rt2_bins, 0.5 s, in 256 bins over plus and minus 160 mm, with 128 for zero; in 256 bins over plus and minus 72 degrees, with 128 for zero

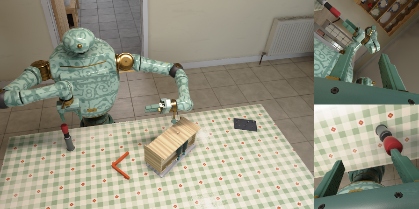R 352 -94 258, 1 0 -100, -1 -100 0, 79. L 436 309 332, 0 -100 0, 50 0 86, 44. Base. Camera 1482 130 1318, -73 16 -67, 21 98 1

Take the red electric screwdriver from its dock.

0 128 128 128 128 128 128 71 128 128 128 128 128 128 153 128 81 128
